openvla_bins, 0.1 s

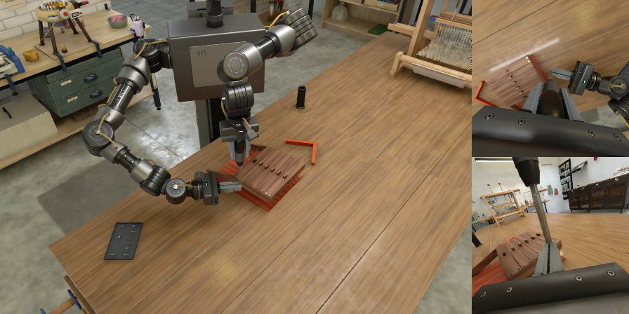R 6 100 1217, 98 -7 17, 17 65 -74, 2. L 12 -10 1120, 3 75 67, -98 14 -11, 35. Base. Camera 1008, -3 -75 -66

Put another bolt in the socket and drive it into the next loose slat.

128 128 128 128 128 128 0 128 128 128 128 128 128 57 128 128 128
